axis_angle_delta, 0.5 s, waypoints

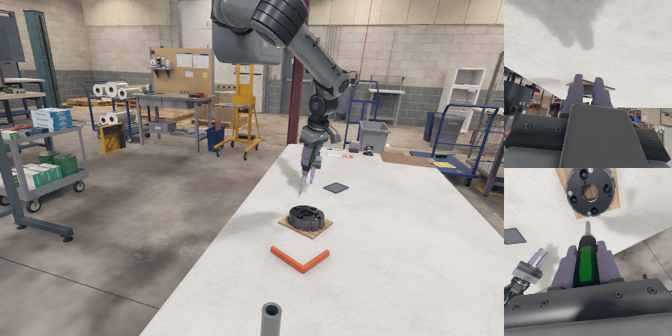R 315 -161 254, -17 22 -96, -42 -90 -13, 28. L 258 125 63, 9 -69 -72, 99 14 0, 18. Base. Camera 525 -1080 549, -40 85 -34, 90 43 4

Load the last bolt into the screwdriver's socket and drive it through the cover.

right position: 1.4 -5.2 -0.6; rotation: -0.98 0.17 0.12 7.0; gripper: 0.0
left position: 0.0 0.0 0.0
base: 0.0 0.0 0.0
